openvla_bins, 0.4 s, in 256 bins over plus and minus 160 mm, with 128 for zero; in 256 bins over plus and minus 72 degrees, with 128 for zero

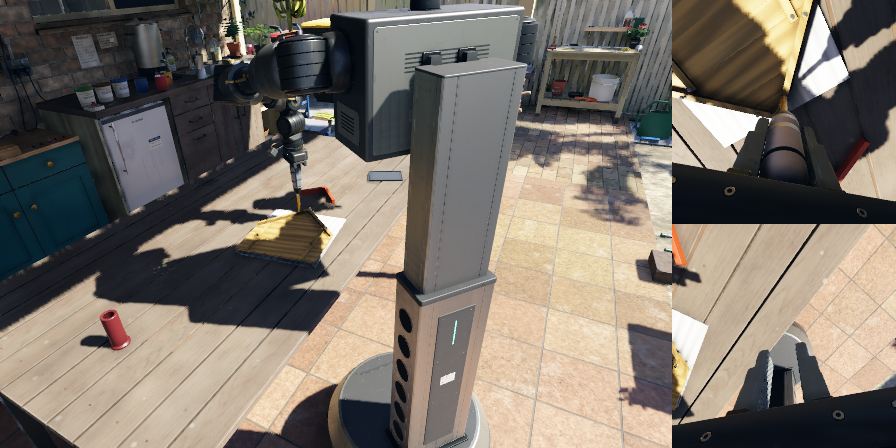R 207 -259 1447, 4 86 52, 93 -23 30, 25. L -140 -153 1457, 4 85 52, -44 -45 78, 32. Base. Camera 767, -4 -86 -51

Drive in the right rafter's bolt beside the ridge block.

128 128 128 128 128 128 59 128 130 129 128 128 128 0 128 128 128
